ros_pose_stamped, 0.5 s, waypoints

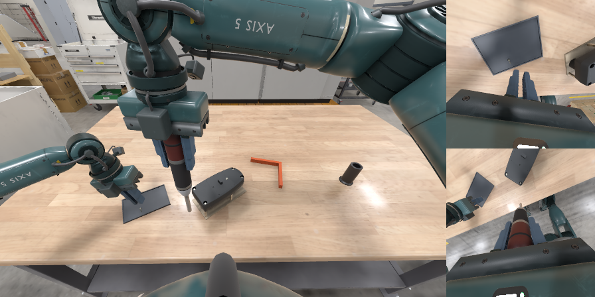R 330 80 1069, 0 0 -100, -17 -99 0, 34. L 406 261 835, 1 -25 -97, -3 -97 25, 9. Base. Head 0 39. Camera 115 0 1270, 78 0 -63, 0 -100 0
right_pose: {position: {x: 0.3299, y: 0.0802, z: 1.0691}, orientation: {x: -0.996, y: 0.086, z: -0.001, w: 0.002}}
right_gripper: {position: 0.0335}
left_pose: {position: {x: 0.4063, y: 0.2609, z: 0.8351}, orientation: {x: 0.992, y: -0.016, z: 0.005, w: 0.124}}
left_gripper: {position: 0.0095}
base: {forward: 0.0000, left: 0.0000, turn_left: 0.000}
head: {pan: 0.000, tilt: 0.679}

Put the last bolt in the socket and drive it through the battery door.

right_pose: {position: {x: 0.3303, y: 0.0798, z: 1.0701}, orientation: {x: -0.996, y: 0.086, z: -0.001, w: 0.002}}
right_gripper: {position: 0.0000}
left_pose: {position: {x: 0.3984, y: 0.2710, z: 0.7931}, orientation: {x: 0.972, y: 0.235, z: -0.007, w: 0.010}}
left_gripper: {position: 0.0097}
